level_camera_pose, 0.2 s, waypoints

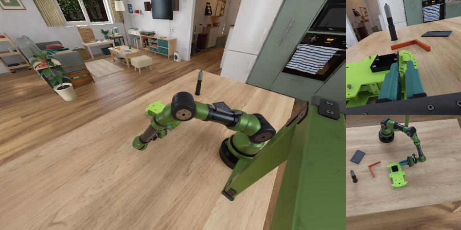R -20 490 488, 63 7 78, 78 0 -63, 14. Camera 553, 0 67 74, 100 0 0
R495622372563507578578500437014

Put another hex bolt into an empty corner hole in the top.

R494619370562507578578500437014
